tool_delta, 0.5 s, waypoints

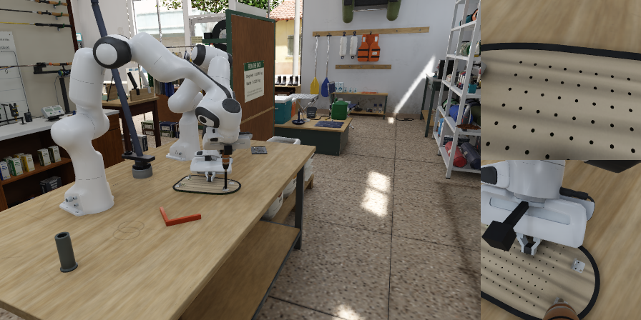R -72 415 1360, -12 80 58, 99 3 17, 33. L -158 581 1453, -8 69 -72, -99 0 11, 0. Camera 605, -1 32 95, 100 2 0

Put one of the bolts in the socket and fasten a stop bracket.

R497499503500500500490 L497500503500500500500
